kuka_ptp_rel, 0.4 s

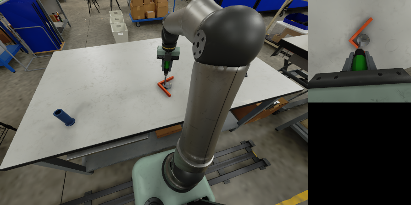R joints 18 14 10 96 -3 70 14, 514 -74 147, 1 0 -100, -35 -93 0, 27. Torso joints 307. Base. Camera 4 131 550, 58 -15 -80, -25 -97 0

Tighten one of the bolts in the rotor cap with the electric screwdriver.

PTP_REL {A1 -0.86, A2 0.34, A3 0.32, A4 -0.38, A5 -0.15, A6 0.06, A7 1.20}
GRIP(0.0)
